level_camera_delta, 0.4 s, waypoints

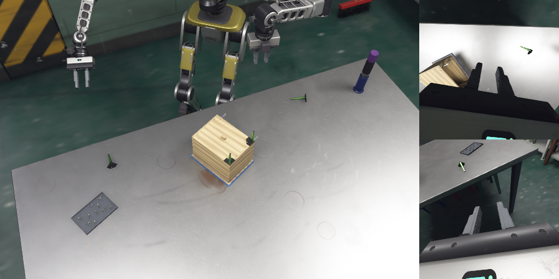R -570 1297 1189, 7 50 -86, -100 0 -8, 34. L 187 1090 1126, 1 100 -1, 98 -1 18, 30. Base. Camera 2148, -1 82 57, 100 1 0

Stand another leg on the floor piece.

R532501457501491501500 L534501515501492501500 B568506600
